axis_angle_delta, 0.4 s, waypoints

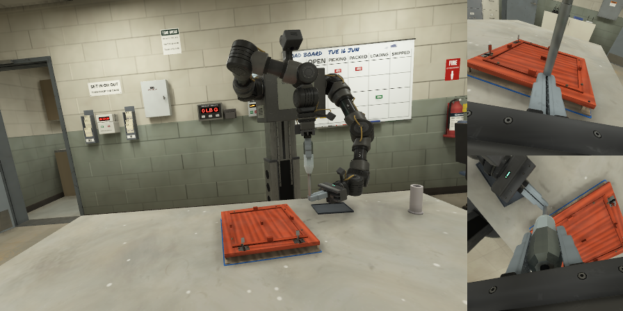R 504 -155 274, 1 1 -100, 89 -46 0, 34. L 503 -145 94, 11 -99 -8, -99 -11 0, 2. Base. Camera 1255 -586 428, -97 18 -16, 20 98 -9

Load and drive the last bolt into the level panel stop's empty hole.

right position: 0.0 0.0 0.3; rotation: -0.06 0.74 -0.66 0.1; gripper: 2.4
left position: -0.1 0.0 0.2; rotation: -0.98 -0.18 0.07 0.4; gripper: 1.7
base: 0.0 0.0 0.0
